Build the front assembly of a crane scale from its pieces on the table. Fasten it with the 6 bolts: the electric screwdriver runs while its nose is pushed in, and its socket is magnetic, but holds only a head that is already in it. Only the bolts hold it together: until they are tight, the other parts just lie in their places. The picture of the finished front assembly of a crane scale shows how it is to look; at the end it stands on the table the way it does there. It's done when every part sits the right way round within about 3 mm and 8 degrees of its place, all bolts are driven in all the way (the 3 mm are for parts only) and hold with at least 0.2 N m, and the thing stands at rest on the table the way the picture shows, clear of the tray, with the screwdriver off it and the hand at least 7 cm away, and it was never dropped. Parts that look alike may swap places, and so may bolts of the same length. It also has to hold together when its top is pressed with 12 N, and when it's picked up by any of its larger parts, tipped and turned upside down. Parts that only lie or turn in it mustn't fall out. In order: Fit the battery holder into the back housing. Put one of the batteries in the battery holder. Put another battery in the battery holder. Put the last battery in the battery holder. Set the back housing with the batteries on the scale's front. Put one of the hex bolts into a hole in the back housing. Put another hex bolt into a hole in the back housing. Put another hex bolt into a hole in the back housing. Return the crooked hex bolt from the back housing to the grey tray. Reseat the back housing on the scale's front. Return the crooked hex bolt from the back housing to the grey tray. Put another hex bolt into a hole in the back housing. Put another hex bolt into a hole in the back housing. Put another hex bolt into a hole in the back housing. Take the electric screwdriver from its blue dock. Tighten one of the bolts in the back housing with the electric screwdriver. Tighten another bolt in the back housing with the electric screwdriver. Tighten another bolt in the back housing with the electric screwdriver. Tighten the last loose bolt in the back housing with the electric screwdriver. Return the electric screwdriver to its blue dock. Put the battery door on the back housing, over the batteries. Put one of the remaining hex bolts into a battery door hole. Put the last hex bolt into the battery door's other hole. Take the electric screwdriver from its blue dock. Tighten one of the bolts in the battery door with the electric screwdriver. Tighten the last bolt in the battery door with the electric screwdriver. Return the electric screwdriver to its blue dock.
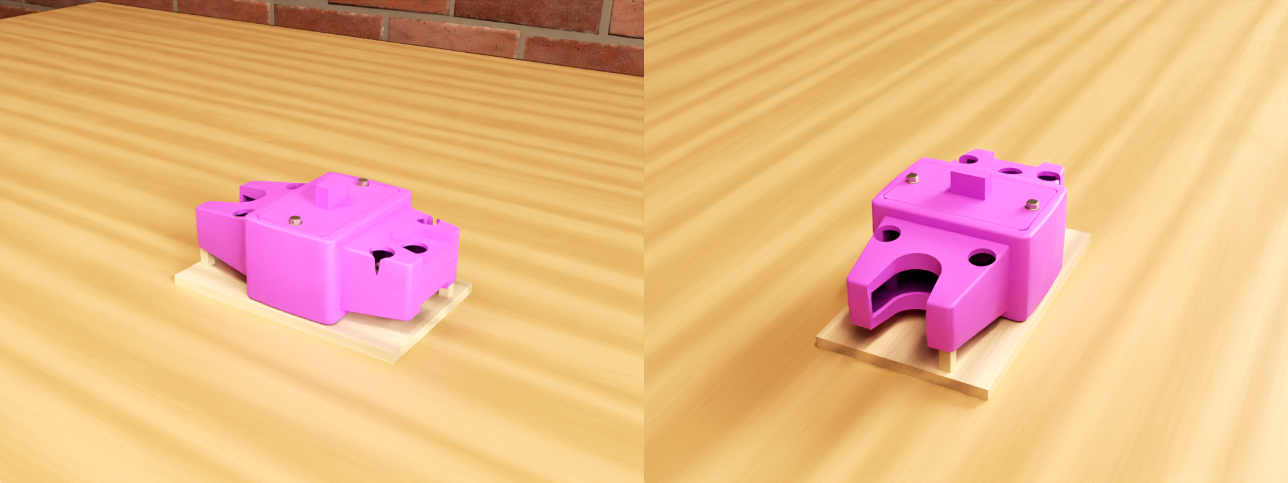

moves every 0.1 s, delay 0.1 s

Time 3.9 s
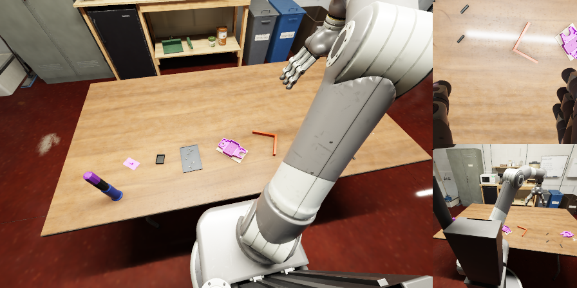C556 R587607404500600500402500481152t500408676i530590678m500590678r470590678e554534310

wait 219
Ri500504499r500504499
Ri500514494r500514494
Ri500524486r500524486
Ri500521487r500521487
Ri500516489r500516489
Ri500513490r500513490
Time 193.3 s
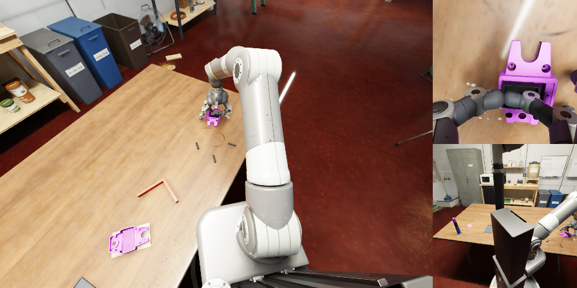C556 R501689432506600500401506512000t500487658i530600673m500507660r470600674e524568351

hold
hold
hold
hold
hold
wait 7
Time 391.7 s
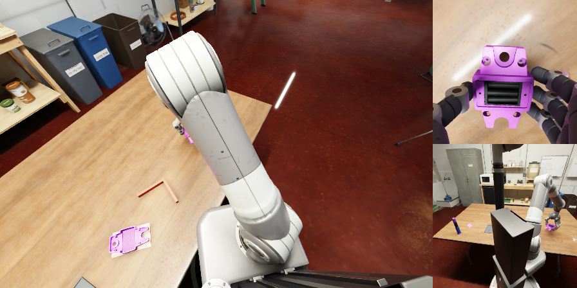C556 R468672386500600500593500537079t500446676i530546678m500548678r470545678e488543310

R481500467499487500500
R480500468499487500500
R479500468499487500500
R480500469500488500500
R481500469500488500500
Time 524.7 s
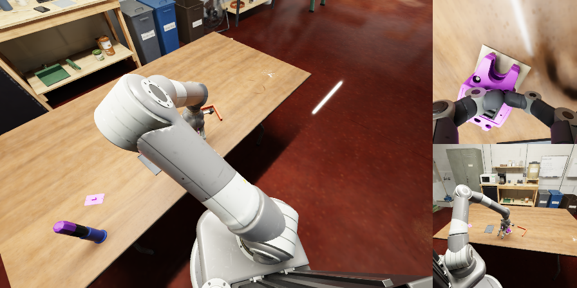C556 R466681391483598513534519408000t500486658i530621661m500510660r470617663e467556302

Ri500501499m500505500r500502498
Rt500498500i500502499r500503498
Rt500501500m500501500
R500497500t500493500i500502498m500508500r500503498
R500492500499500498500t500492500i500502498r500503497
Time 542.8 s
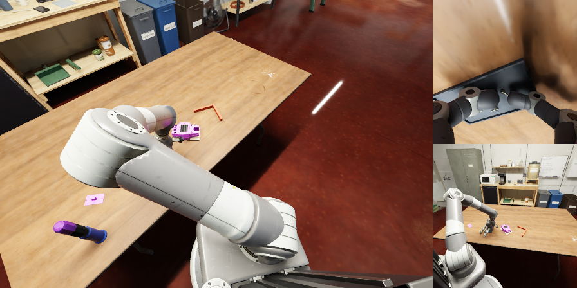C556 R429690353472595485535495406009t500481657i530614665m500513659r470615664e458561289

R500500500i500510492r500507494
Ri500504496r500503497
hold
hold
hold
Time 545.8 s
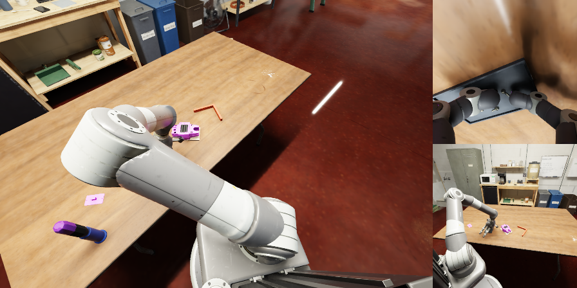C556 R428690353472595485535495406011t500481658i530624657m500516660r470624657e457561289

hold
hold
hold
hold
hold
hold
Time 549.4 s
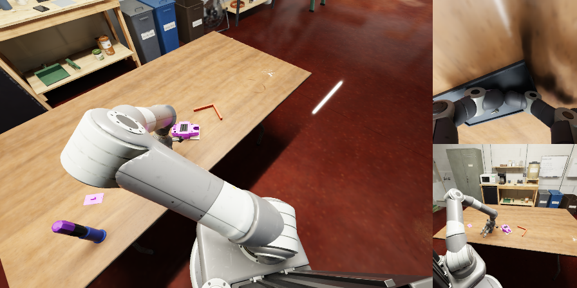C556 R428690353473595484535495406000t500487658i530617663m500509660r470609669e457561289

R500500501i500492505
R500499501i500492505
R500498501
R499497501i500494504
R499497500
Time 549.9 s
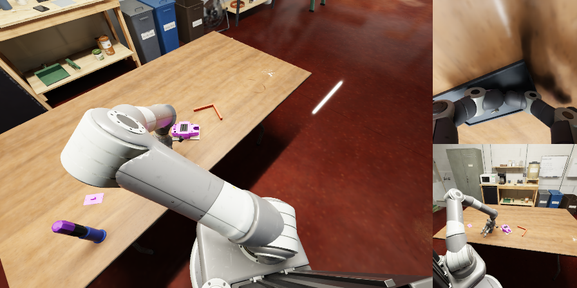C556 R429689353473595484535494406000t500487658i530613666m500509660r470605671e457560289

R500497500i500495503
R500497500i500495503m500497499
R500497500i500496503
R500497499t500503498
R500497499
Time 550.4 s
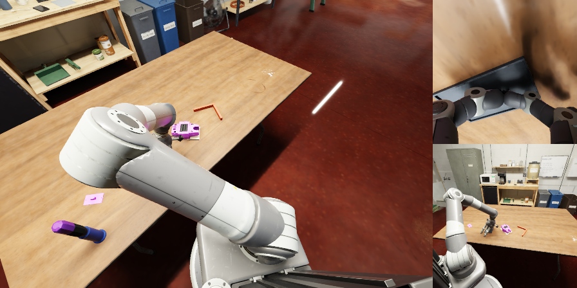C556 R428687353472595485535495406000t500487658i530606670m500508659r470605671e458559288

R500498500
hold
hold
R501499500
hold
R500500500
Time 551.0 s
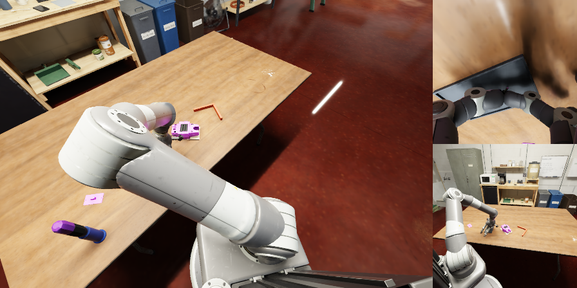C556 R429686353472595485535495406000t500487658i530605671m500508660r470605671e459559288

hold
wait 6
R500499500t500502499
R501491502i500501499m500498499r500502499
R503479504i500503498r500504498
R505467507500501500500i500505497m500499499r500505497
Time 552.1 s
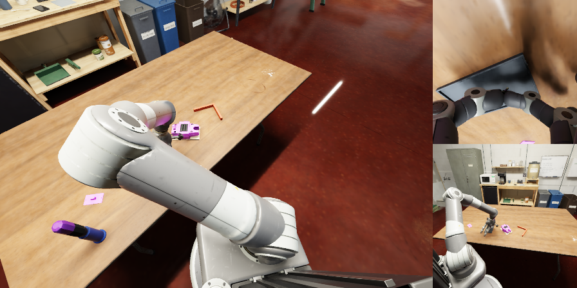C556 R429682353472595485535495406000t500487658i530606670m500508660r470607670e461556287

R509460510501501499500i500506497m500499500r500505497
R516466519503504496500t500501499i500505497r500505497
R522479529504508493500i500504497r500505497
R525493535505510492500
R526502538505511491500i500503498r500502498
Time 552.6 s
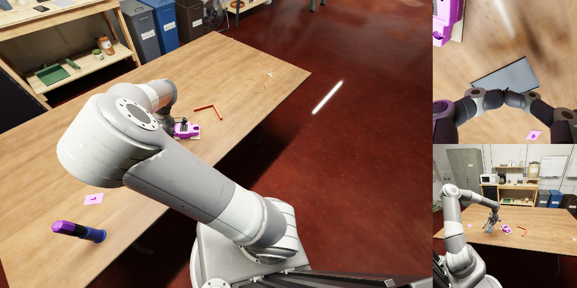C556 R437668364478597492526498403000t500487658i530613666m500508660r470614665e465551285

R528505538505511490500r500502498
R528504537505511490500i500502499
R525503532505509491500i500501499
R519503527504508493500i500502498
R514503519502506495500
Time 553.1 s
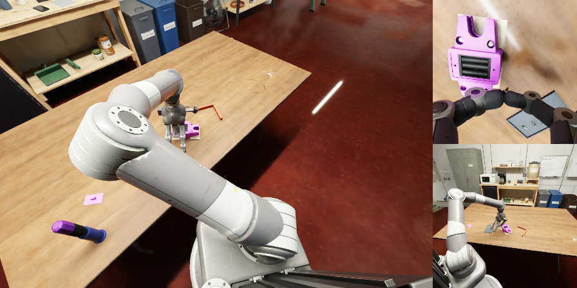C556 R453670386496600504505504400000t500487658i530617664m500508660r470616663e457562293

R508502511501503496500i500501499r500501500
R504501505501502498500
Rt500501500
R501500500501500500500r500502498
hold
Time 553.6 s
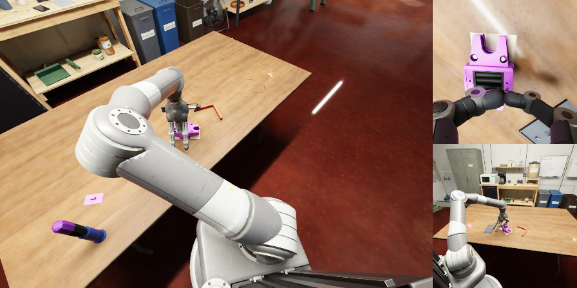C556 R455671389499600505502505400000t500487658i530618663m500508660r470618663e456565294

hold
Rr500499501
R500500500
hold
Rr500501499
hold
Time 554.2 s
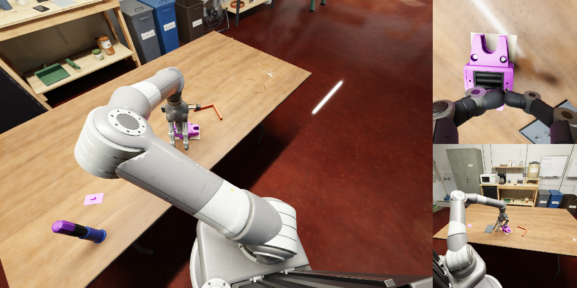C556 R455671389499600505502505400000t500487658i530618663m500508660r470619662e456565294

Rr500501499
Rr500499501
hold
Rr500499501
Rr500502498
Rr500502498
hold
Rr500498501
hold
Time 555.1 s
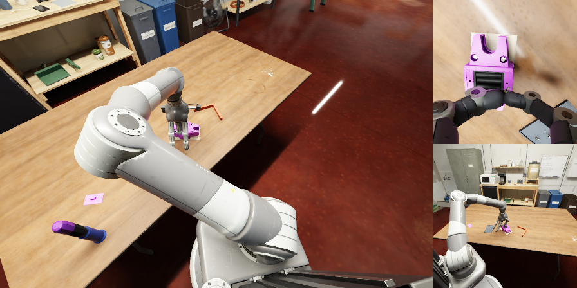C556 R455671389499600505502505400000t500487658i530618663m500508660r470618662e456565294

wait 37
R499500500
R493501501502500500500
R486503502505500500500
R480504503507500500500
R478504502508500500500
R482505502507500500500
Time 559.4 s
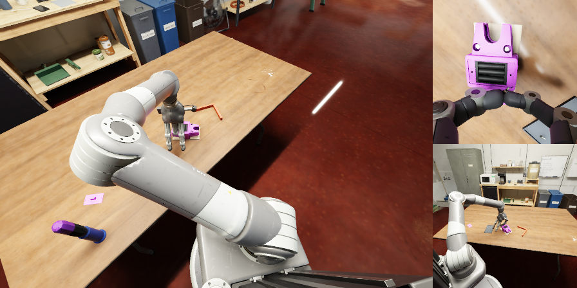C556 R449672390499599512502512401000t500487658i530618663m500508660r470618662e453567291

R487507501505500500500
R493509501
R498510501
R500509501
R501508500
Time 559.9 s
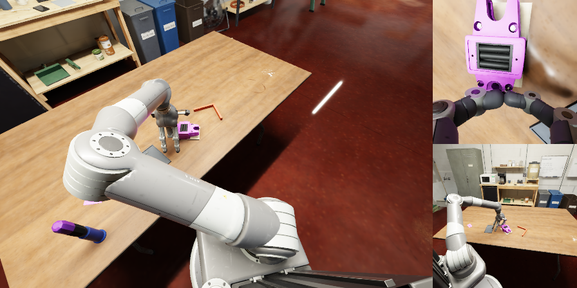C556 R443676391499598519502519402000t500487658i530618663m500508660r470618662e449572287

R501505500
hold
hold
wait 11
R499500500
R499499500
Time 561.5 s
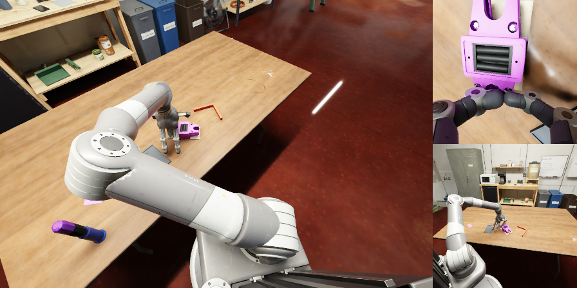C556 R443679391499598519502519402000t500487658i530618663m500508660r470618662e449572287

hold
hold
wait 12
R500501500
R500503500e499505499
R500504500
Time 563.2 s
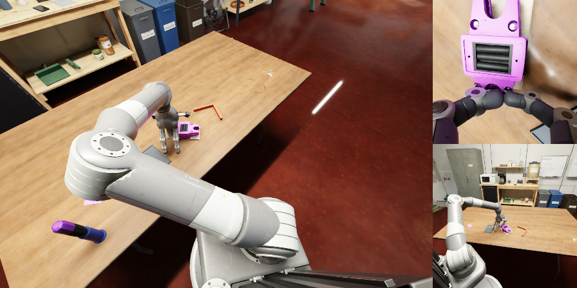C556 R443679391499598519502519402000t500487658i530618663m500508660r470618662e449573287

hold
hold
hold
hold
hold
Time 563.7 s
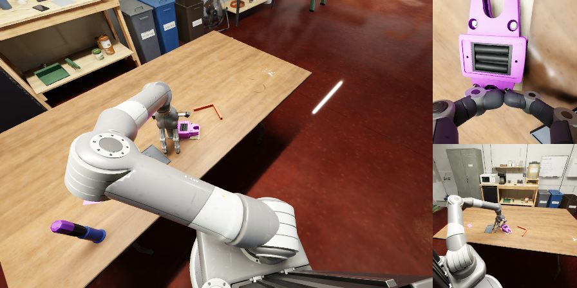C556 R443679391499598519502519402000t500487658i530618663m500508660r470618662e449573287

hold
hold
hold
hold
hold
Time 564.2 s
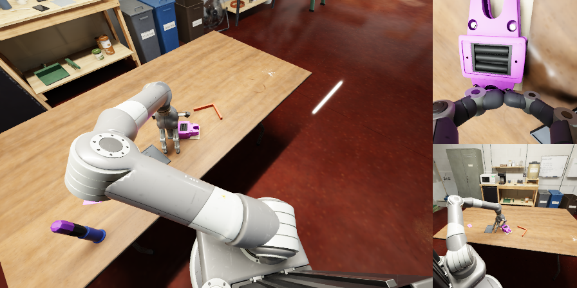C556 R443679391499598519502519402000t500487658i530618663m500508660r470618662e449573287

hold
Rt500499500m500501500
Rt500498500m500502500
Rt500496500m500505500
Rt500496500i500502499m500507500r500502499
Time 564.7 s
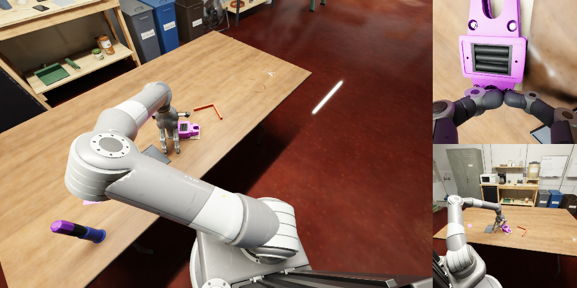C556 R443679391499598519502519402001t500485658i530618663m500510660r470618662e449573287

hold
hold
R500499500t500498500i500500499m500503501r500501499
R500494500498500499500t500493500i500503497m500508501r500503498
R498488501496500497500t500493500i500505496m500508500r500504497
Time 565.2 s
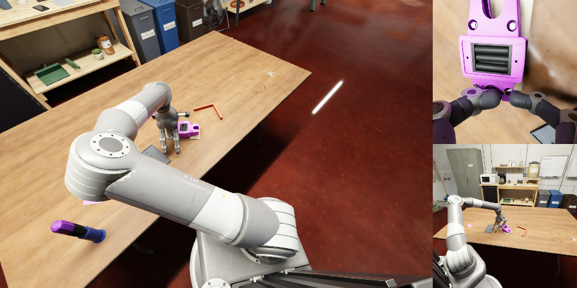C556 R443678391500598518502518402014t500481658i530618663m500518660r470621660e449573288

R496487501492501494500i500508493m500505500r500503497
R494489501488501491500i500505496r500502498
R495493502489500492500i500502498r500502498
R497496501492500494500r500503497
R499498500i500502498r500505496
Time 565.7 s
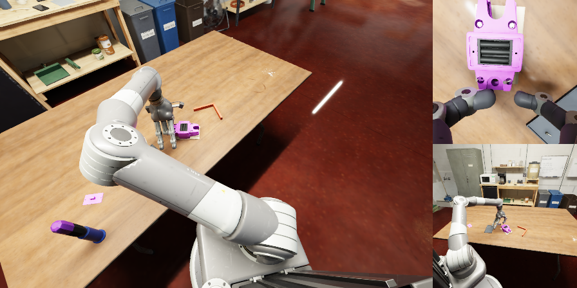C556 R441672391513599502502501400024t500475658i530623659m500523660r470621660e449577297

R499499500
Rr500503497
hold
hold
hold
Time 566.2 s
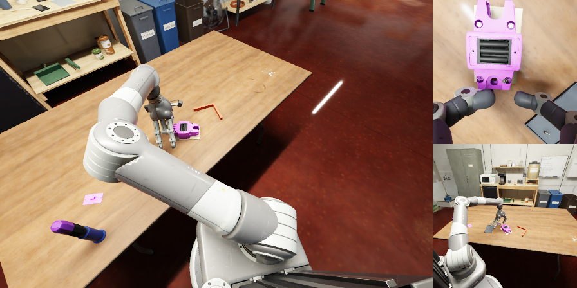C556 R441672391513599501502501400024t500475658i530623659m500523660r470625657e449577298

hold
hold
hold
hold
hold
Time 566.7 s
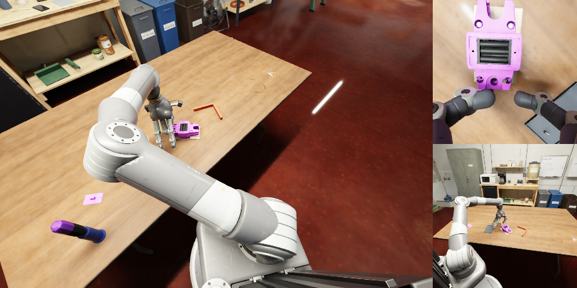C556 R441672391513599501502501400024t500475658i530623659m500523660r470625657e449577298

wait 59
R501501500t500504500i500502498m500496500
R504504500500500505500t500502499i500501499m500498499r500498501
R507507500499499510500i500499501m500497499r500494505
R508507500499499509500t500501499i500498502m500498499r500494505
R506505500500499507500t500501500i500498502
R502502499i500498502r500495504
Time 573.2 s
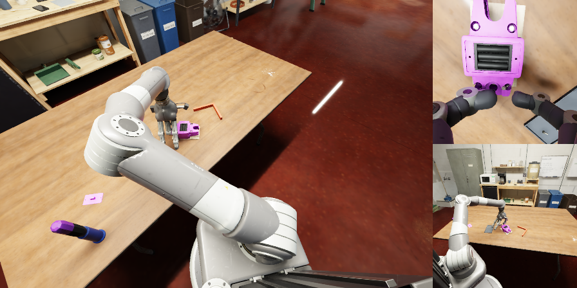C556 R443675391501600500504500400018t500478657i530621661m500519659r470619662e452573299

Rt500501500i500498502m500499500r500495504
Rt500501500
Rm500499500r500497502
R500500500t500501500m500499500
Rt500501500m500499500
Rt500502500i500501499m500499500
hold
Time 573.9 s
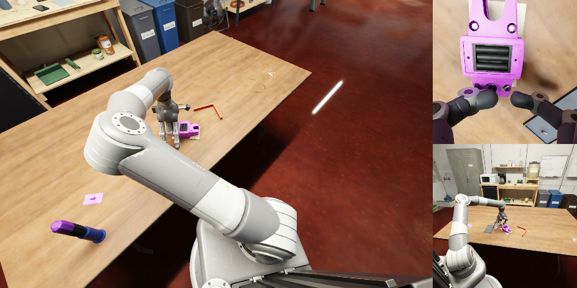C556 R443675391500600500504500400013t500480658i530615665m500517659r470613666e453572299

Rm500499500
Rm500499500
Ri500509492m500501501r500511492
Rm500501501
Ri500509492r500509493
Ri500508493
Ri500505496
